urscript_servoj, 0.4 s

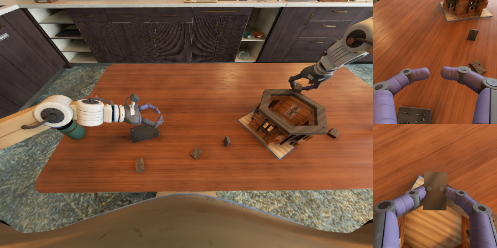R joints 107 42 -122 54 -58 3 -136, 583 -537 195, 41 -24 -88, -49 -87 1, 21, tips 0 -19 144, 0 18 145. L joints 54 54 -65 117 -33 -5 157, 422 103 178, 36 -79 -50, -91 -42 0, 14, tips 0 16 130, 0 -15 130. Torso joints 486. Base. Head 0 55. Camera 95 -1 584, 57 0 -82, 0 -100 0
servoj([1.8728, 0.7309, -2.1379, 0.9352, -1.0129, 0.0469, -2.3702]) # right
rq_move(213) # right
set_thumb([0.000, -0.019, 0.144]) # right
set_index([0.000, 0.018, 0.145]) # right
servoj([0.9358, 0.9456, -1.1421, 2.0400, -0.5821, -0.0943, 2.7471]) # left
rq_move(226) # left
set_thumb([0.000, 0.016, 0.130]) # left
set_index([0.000, -0.015, 0.130]) # left
set_torso([0.486])
set_base([0.000, 0.000, 0.0000])
set_head([-0.0001, 0.9611])

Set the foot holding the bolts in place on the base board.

servoj([1.8569, 0.7332, -2.1394, 0.9321, -0.9946, 0.0399, -2.3691]) # right
rq_move(244) # right
set_thumb([0.000, 0.003, 0.133]) # right
set_index([0.000, -0.016, 0.127]) # right
servoj([0.9352, 0.9455, -1.1425, 2.0392, -0.5816, -0.0931, 2.7462]) # left
set_head([0.0015, 0.9611])
